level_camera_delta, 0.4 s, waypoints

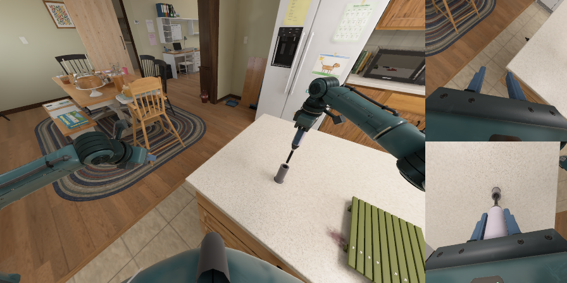R 351 358 457, 0 100 0, -71 0 -71, 34. L -247 376 373, 11 77 63, 99 0 -17, 45. Base. Head 0 39. Camera 632, 0 63 78, 100 0 0

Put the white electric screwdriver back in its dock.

R499575499500500500467 L500500500 B500500500 E499500
